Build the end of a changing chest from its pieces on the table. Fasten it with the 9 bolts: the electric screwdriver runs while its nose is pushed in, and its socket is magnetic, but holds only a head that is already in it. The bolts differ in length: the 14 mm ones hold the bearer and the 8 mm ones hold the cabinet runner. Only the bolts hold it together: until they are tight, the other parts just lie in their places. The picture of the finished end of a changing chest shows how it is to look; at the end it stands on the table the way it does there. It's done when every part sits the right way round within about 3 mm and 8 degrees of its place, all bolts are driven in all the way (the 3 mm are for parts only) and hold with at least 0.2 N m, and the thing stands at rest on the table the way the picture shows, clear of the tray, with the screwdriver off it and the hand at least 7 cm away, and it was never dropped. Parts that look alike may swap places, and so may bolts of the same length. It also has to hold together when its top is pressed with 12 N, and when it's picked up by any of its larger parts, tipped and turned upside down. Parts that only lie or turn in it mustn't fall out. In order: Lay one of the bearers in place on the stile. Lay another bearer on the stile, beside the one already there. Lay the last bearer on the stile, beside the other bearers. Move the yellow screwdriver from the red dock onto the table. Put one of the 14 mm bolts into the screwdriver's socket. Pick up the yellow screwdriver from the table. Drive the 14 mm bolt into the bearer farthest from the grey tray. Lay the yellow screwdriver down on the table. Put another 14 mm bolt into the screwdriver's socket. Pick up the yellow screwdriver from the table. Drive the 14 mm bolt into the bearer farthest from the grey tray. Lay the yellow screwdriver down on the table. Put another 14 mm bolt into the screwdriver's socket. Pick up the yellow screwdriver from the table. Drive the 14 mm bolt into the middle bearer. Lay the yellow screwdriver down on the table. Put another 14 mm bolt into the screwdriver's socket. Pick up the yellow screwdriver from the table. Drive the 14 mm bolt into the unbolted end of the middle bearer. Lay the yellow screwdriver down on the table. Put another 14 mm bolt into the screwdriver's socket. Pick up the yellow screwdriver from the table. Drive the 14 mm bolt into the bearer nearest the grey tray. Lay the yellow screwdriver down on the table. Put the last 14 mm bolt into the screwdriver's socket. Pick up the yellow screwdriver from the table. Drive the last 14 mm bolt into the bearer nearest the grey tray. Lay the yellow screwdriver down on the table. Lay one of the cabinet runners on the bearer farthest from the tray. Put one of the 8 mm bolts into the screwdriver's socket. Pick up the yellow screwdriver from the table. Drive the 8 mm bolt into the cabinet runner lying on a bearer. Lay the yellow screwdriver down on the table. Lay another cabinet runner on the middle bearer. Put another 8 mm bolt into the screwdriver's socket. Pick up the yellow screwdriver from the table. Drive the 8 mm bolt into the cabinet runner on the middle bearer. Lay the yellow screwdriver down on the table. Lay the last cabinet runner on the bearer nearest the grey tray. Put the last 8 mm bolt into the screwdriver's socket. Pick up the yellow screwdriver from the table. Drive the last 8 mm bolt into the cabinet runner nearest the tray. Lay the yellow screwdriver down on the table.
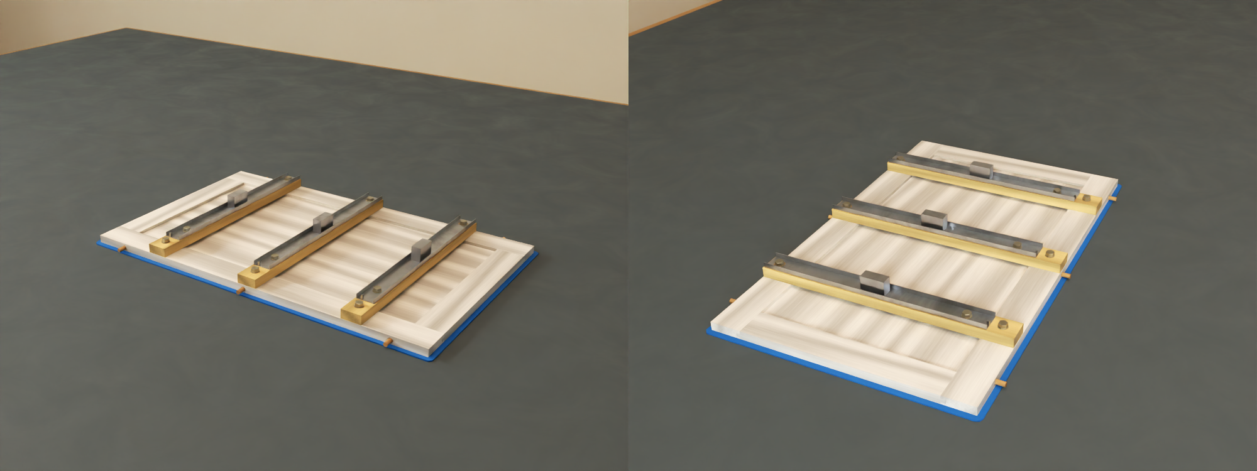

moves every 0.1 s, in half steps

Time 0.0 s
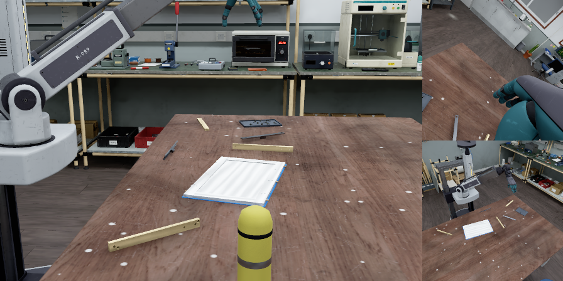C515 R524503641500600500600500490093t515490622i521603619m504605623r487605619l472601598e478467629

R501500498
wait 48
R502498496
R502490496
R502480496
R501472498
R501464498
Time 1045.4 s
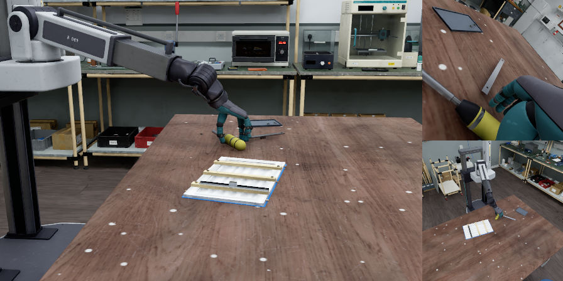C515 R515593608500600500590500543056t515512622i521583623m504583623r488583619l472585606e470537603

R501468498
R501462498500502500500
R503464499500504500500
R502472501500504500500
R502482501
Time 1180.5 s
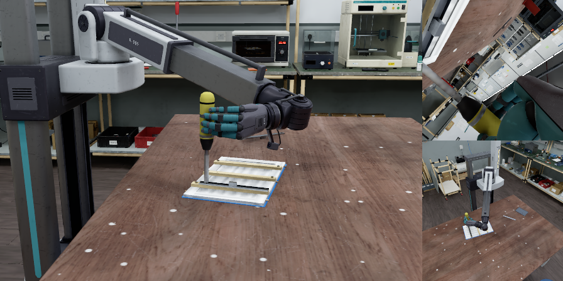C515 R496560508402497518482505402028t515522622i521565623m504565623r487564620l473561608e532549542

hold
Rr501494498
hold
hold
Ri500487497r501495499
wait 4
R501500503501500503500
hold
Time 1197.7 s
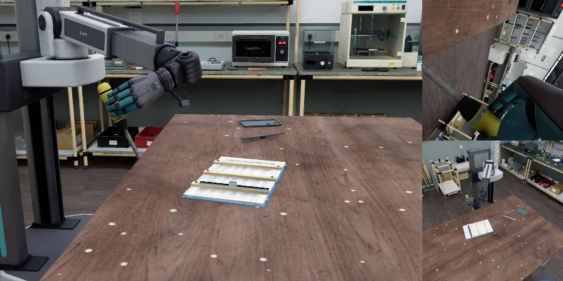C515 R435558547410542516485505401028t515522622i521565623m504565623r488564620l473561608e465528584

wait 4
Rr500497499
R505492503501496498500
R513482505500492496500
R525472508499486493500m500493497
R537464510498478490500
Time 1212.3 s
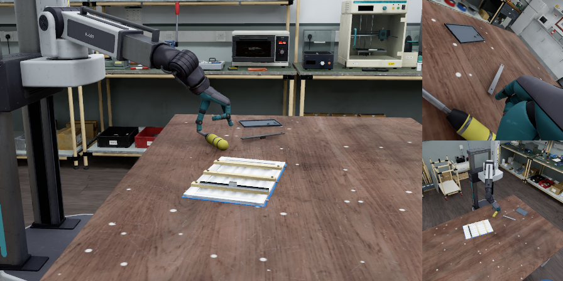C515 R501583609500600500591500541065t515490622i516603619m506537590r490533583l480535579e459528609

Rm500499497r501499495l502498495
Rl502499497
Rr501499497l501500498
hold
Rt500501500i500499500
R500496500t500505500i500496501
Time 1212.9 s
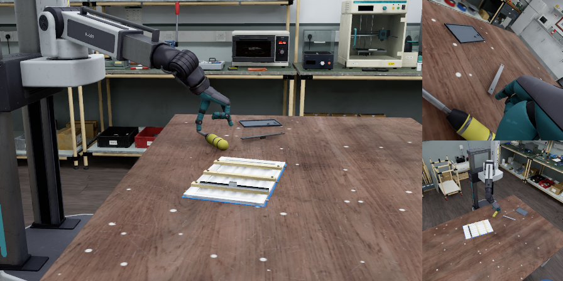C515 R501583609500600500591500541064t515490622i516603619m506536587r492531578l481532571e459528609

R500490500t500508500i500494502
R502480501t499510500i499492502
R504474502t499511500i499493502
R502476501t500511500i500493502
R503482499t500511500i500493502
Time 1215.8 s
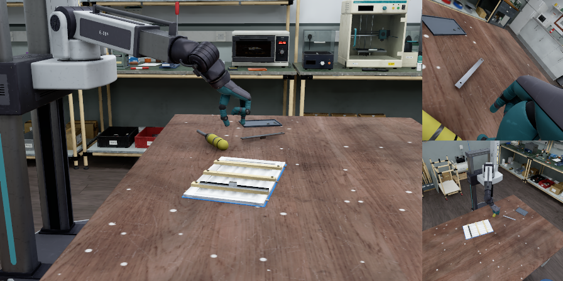C515 R516576595499600500591501541020t515520622i515575623m506537587r492532578l482532570e474522595

R509502505499500502500t500503500i500497500
R518504514498500504500t500506500i500495500m500499499r500500499
R534510526496500507500t501510498i501491499m500498496r500499496l501500497
R552514538495498509500t501513497i501487498m500498496l502499496
R564516546494498512500t500498500i500502500m500501501r500500501l500501501
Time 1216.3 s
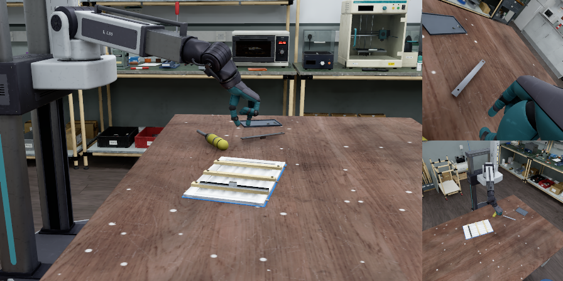C515 R524579601493600497590507542002t516532620i516564622m506535584r492531575l483531567e482523600

R568516551493498514500i499506501
R569516553494498512500l500501502
R569516553494500512500l500500502
R564516551494500512500l500500501
R556518544495498511500
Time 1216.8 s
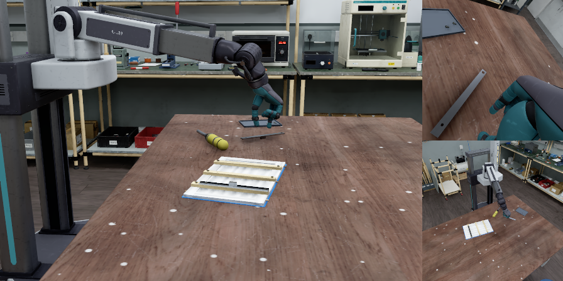C515 R540583613482598491588520542015t515524622i515572623m506537587r492531579l482532571e504524613

R542518533496498507500
R524516519
R510510507
R504504502500500500500
hold
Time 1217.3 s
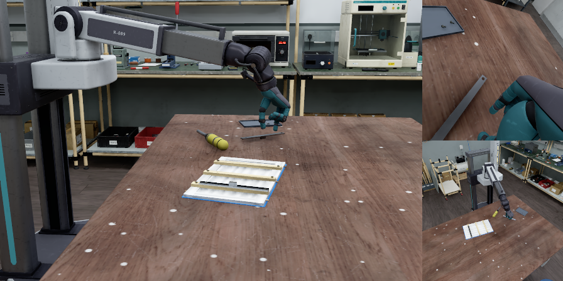C515 R546586618478597489587524542015t515524622i515572623m506537587r492532579l482532571e512526618

hold
hold
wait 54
R500502500500498500500t500498501i500501500
R500502500503492499500t500496501i500503500
R498502504503484499500t500497500
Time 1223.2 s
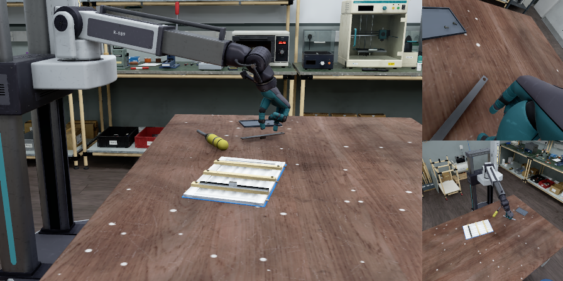C515 R546586618479597489586524545018t515522622i515573623m506537587r492532579l482532571e512527617

R497502505502476496500
R495502509503470495500
R495502509505466496500
R495504509505466496500
R495504509505466494500
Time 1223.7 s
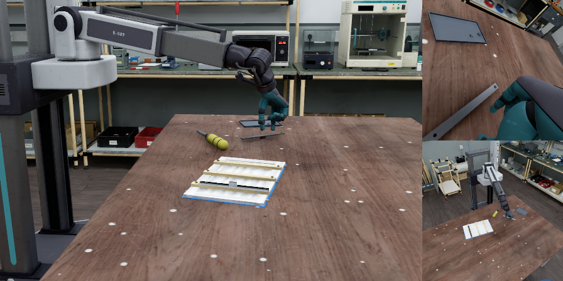C515 R545587621487598487570518569020t515520622i515575623m506537587r492532579l482532571e512528615

R497504510507464495500
R497504510506464496500
R495504509505466498500
R495502509505466498500
R495504509508464497500
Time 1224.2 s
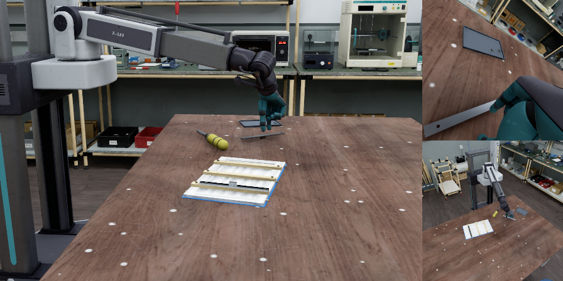C515 R544588624495599489544512589020t515520622i515575623m506537587r492532579l482532571e515530613

R495504509508464497500
R495504509507466499500
R495504509507466499500
R498504508507466499500
R498504508506464501500
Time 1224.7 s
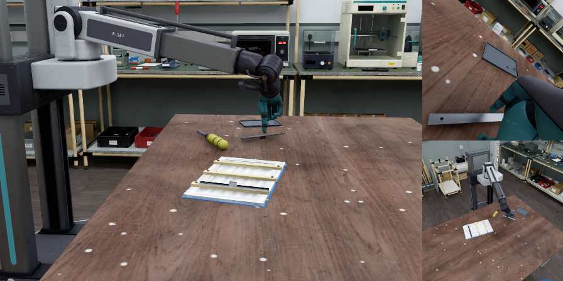C515 R543589626499600494513506599020t515520622i515575623m506537587r492532579l482532571e520532611

R498504508506464501500
R498504508506466501500
R496504507508466502500
R496504507508466502500
R497504510506466501500
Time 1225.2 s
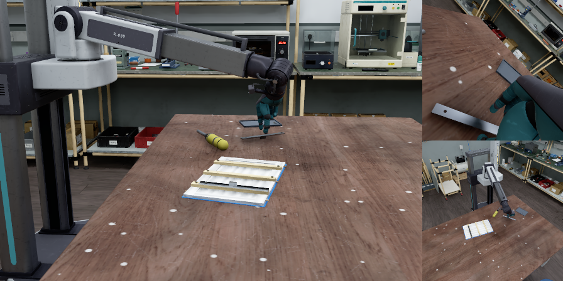C515 R542590629500600501480499598020t515520622i515575623m506537587r492532579l482532571e528535611

R497504510505466503500
R498506508505468503500
R499508506505474503500
R499512506504482502500
R498518504502490501500
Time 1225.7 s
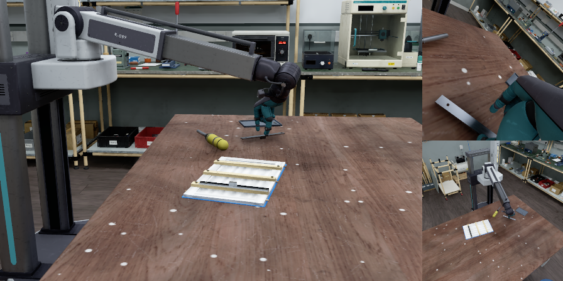C515 R541592631498600505458495590020t515520622i515575623m506537587r492532579l482532571e534538613

R499518502
R500514500
R500508500
R500504500
hold
hold
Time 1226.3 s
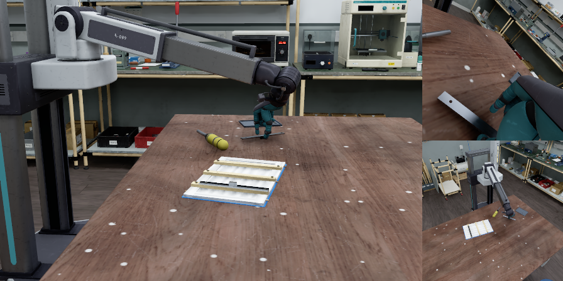C515 R541595631498600505457495590020t515520622i515575623m506537587r492532579l482532571e535541614

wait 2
R500500500
R498500504
R497500505
R497498505
R498496504
R498496504
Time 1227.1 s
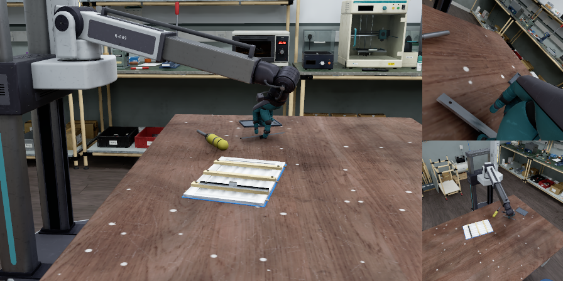C515 R540595632498600505457495590020t515520622i515575623m506537587r492532579l482532571e534540615

R498496504
R500496504
R500496504
R498496504
R497494505
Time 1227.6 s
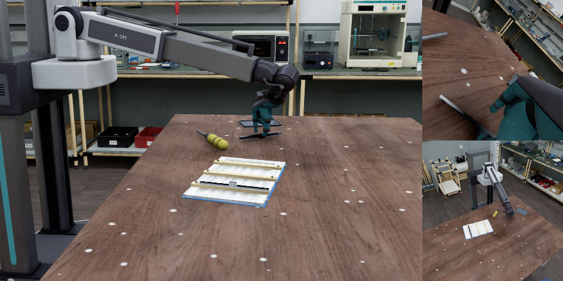C515 R540593634498600505457495590020t515520622i515575623m506537587r492532579l482532571e533539616

R497494505
hold
R501500498
R497500492
R485502486
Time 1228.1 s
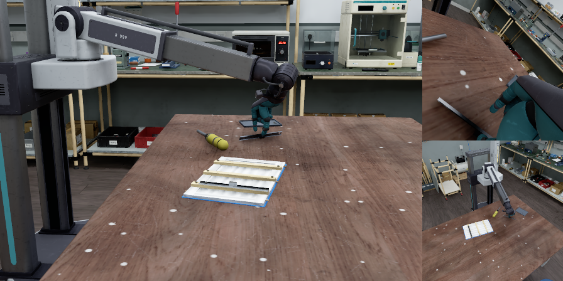C515 R539593634498600505457495590020t515520622i515575623m506537587r492532579l482532571e533539616

R477506484
R477510488
R485510495
R490506502
R495502506
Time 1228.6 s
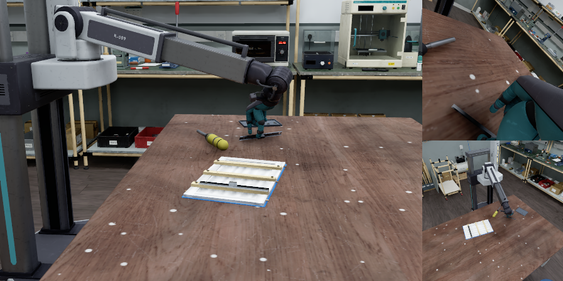C515 R534595632498600505457495590020t515520622i515575623m506537587r492532579l482532571e528540614

R498500508
R498498508
R496498507
R496498507
R495500509
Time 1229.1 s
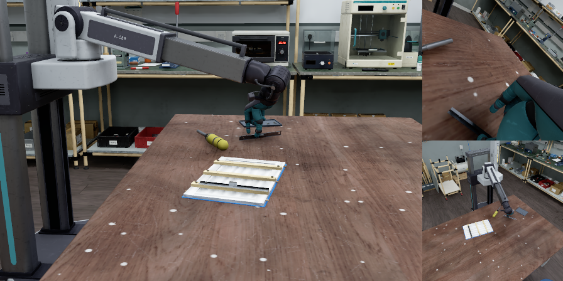C515 R533594634498600505457495590020t515520622i515575623m506537587r492532579l482532571e527540616

R495500509
R496500507
R498500508
R498500508
R496492507
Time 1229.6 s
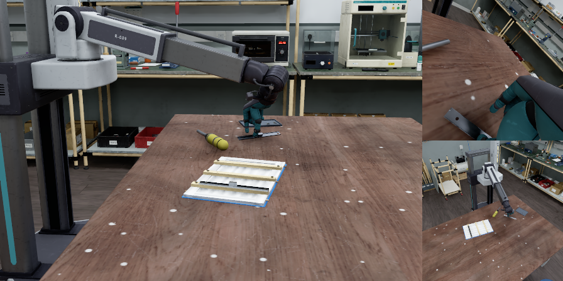C515 R532594636498600505457495590020t515520622i515575623m506537587r492532579l482532571e526540619

R498476504
R500470500
hold
hold
hold
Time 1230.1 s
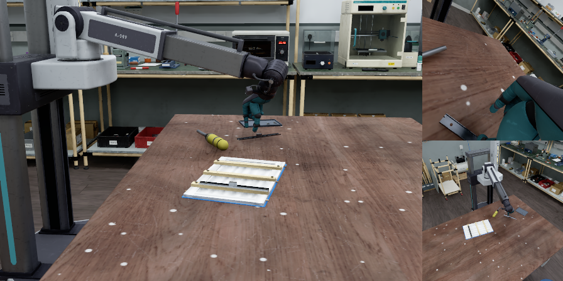C515 R532590637498600505457495590020t515520622i515575623m506537587r492532579l482532571e526536619

R500500500
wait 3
R501496498
R501490498
R501480498500502500500
R503472499500504500500
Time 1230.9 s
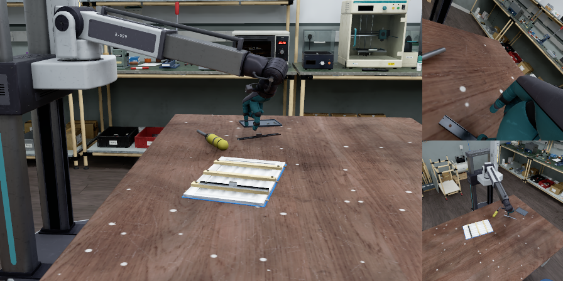C515 R532588636498600505458495590020t515520622i515575623m506537587r492532579l482532571e525534619

R504472497497512501500t500503500i500497500
R505484494496522500500
R506492492495530497500
R507498490495534497500
R507500490494534499500
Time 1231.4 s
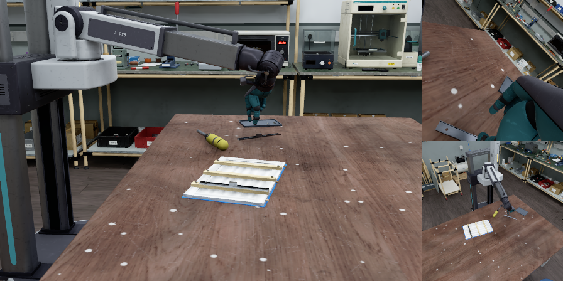C515 R533584635499600501474498597016t515523622i515572623m506537587r492532579l482532571e521530617

R509500491494534499500
R509500491494534499500
R509500491494536499500
R507500490494536499500
R508500488494534499500
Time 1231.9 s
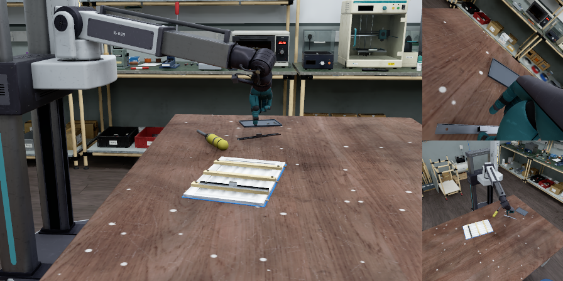C515 R536584632498600495510505599016t515523622i515572623m506537587r492532579l482532571e515528616

R510500489493534501500
R509500491493536501500
R509500491493536501500
R509500491493534501500
R510500489493534501500
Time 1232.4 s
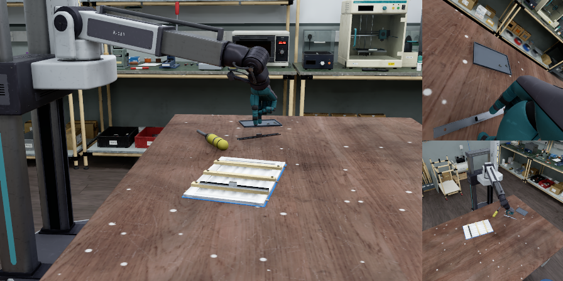C515 R538584630495599490541511590016t515523622i515572623m506537587r492532579l482532571e510527617

R510500489494534504500
R509500491494534504500
R509500491494536504500
R509500491494536504500
R510500489495534504500
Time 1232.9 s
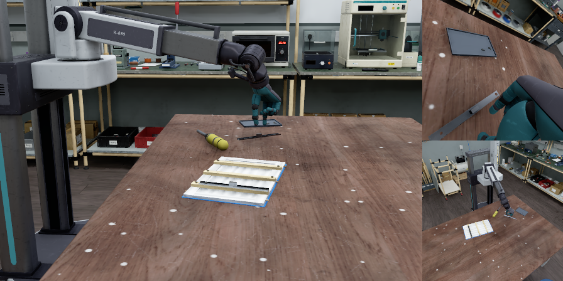C515 R540584627487598488568518571016t515523622i515572623m506537587r492532579l482532571e507526620

R512500490495534504500
R510500489495534504500
R509502491495532504500
R509506491495530504500
R507510495496522503500
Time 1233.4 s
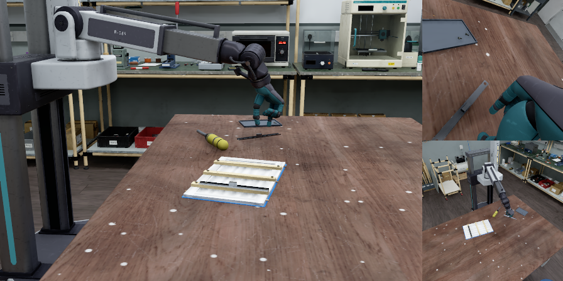C515 R542584624479597489585523547016t515523622i515572623m506537587r492532579l482532571e508525622

R505512496499512502500
R501508498
hold
hold
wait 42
R500502500
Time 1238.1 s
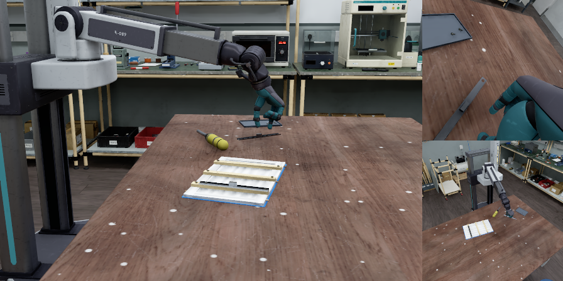C515 R542586624478597490587524543016t515523622i515572623m506537587r492532579l482532571e508526623

R498504504502500496500
R496506512504502493500
R493510519505502487500
R491516527507500481500
R489518530510500480500
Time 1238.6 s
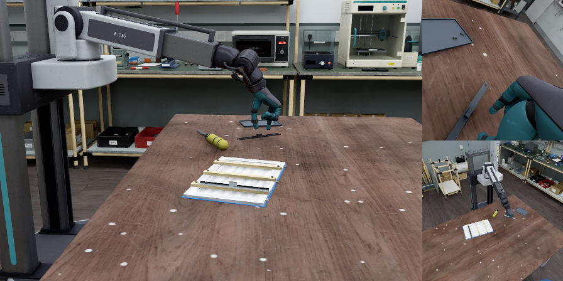C515 R541588628487599493589515543016t515523622i515572623m506537587r492532579l482532571e502530625

R489518530510500480500
R490520524508500484500
R493522519506500488500
R496520512
R500518504
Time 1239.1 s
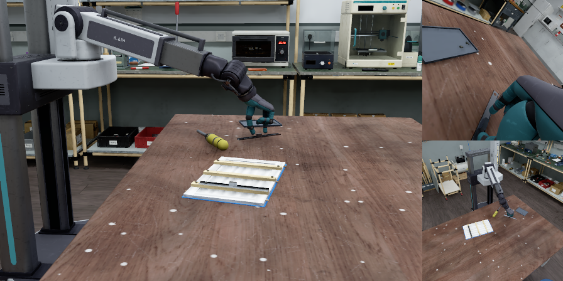C515 R539593634499600500590501543016t515523622i515572623m506537587r492532579l482532571e494537628

R502514501
R501510498
hold
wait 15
Rt500501500i500496500
Rt500504500
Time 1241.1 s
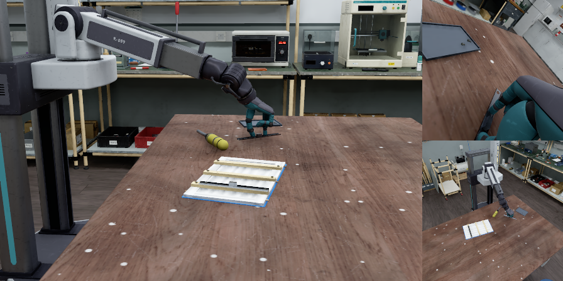C515 R539596634500600500590500543016t515523622i515571623m506537587r492532579l482532571e494538628

hold
Rt500502499i500495499r500500499
Rt500505499i501491499m500498496r500499496l501500497
Rt500505499i501491499l502499496
Ri501493499m500498496r500499496
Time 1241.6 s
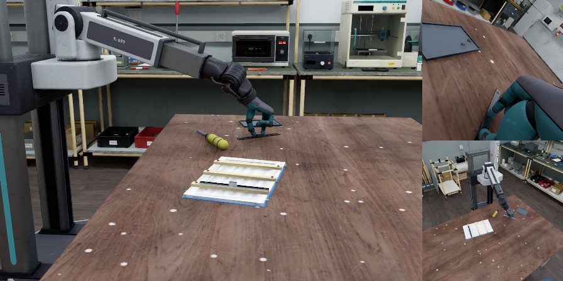C515 R539596634500600500590500543004t515529621i516561622m506535584r492531576l482532568e494538628

Rt501506499i501494499m500498496r500499496l501499496
Rt500499501i500499500m500502504r499501502l499501504
Rt501504499i501495499m500501502r499500501l500501503
Rt500506498i501494498m500500498r500500497l501500499
Rt500508498i501492498r500499496
